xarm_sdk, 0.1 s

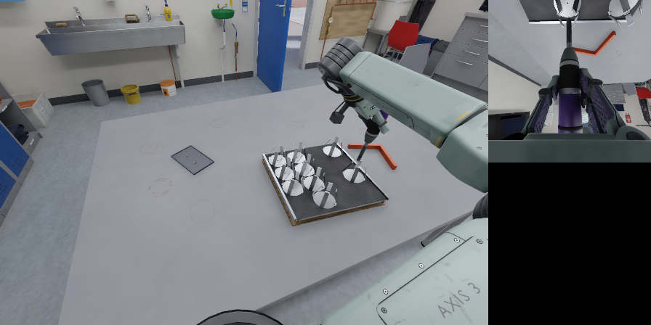R 728 -393 232, 15 -70 -70, 98 19 2, 32. Base. Camera 239 -4 545, 74 -3 -67, -4 -100 0
arm.set_servo_cartesian([728.2, -393.1, 232.5, 178.2, 45.4, 99.6])
arm.set_gripper_position(228)
base.move(0.0, 0.0, 0.0)

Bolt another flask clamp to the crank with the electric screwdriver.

arm.set_servo_cartesian([727.0, -397.1, 200.5, 178.6, 46.5, 100.3])
arm.set_gripper_position(143)
base.move(0.1, -0.2, 0.0)
